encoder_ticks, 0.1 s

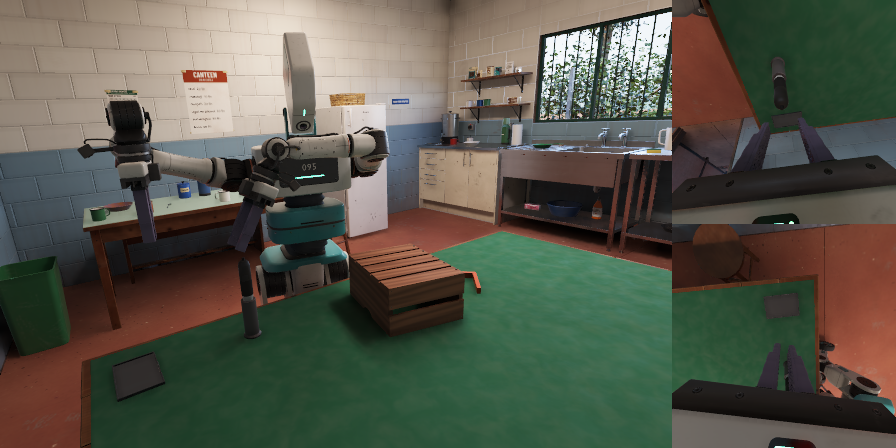R joints 127 62 -108 77 -77 108 103, 461 -460 328, 0 0 -100, -100 0 0, 14. L joints 106 -13 -90 71 101 -62 10, 414 -271 265, 12 -48 -87, 97 24 0, 52. Torso joints 330. Base. Camera 1371 -314 555, -92 30 -26, 32 95 -5
3494,2759,818,2919,1171,3282,3224,14,3255,1896,1023,2858,3195,1344,2164,52,330,0,0,2048

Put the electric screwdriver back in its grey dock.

3495,2759,818,2918,1171,3282,3224,14,3257,1894,1027,2853,3197,1339,2161,52,330,0,0,2048
